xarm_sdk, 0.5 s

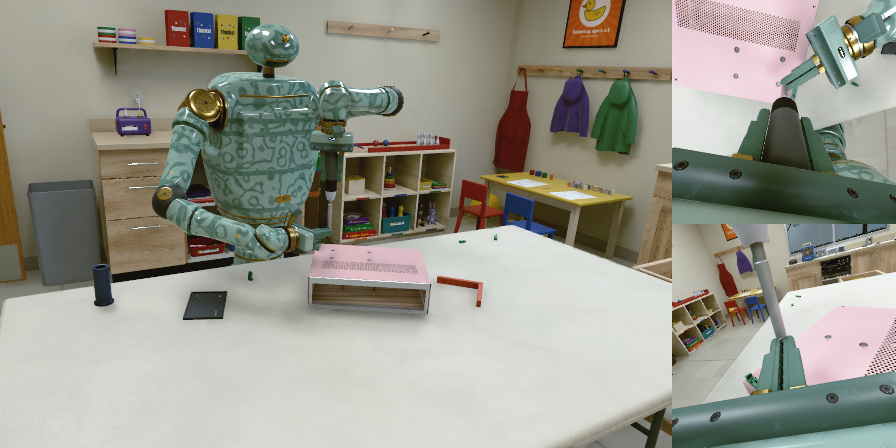R 445 -54 159, -3 100 -6, 100 3 0, 2. L 443 -43 317, 0 0 -100, -71 -71 0, 33. Base. Camera 1471 -912 600, -72 63 -30, 65 76 4
right.set_servo_cartesian([445.1, -54.1, 158.5, 178.9, -86.3, 92.8])
right.set_gripper_position(15)
left.set_servo_cartesian([443.3, -43.3, 316.6, -179.9, -0.1, -45.1])
left.set_gripper_position(253)
base.move(0.0, 0.0, 0.0)

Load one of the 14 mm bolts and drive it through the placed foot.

right.set_servo_cartesian([445.3, -53.0, 160.5, 178.5, -86.8, 93.2])
right.set_gripper_position(42)
left.set_servo_cartesian([442.6, -43.8, 320.0, -179.9, -0.4, -45.1])
left.set_gripper_position(1)
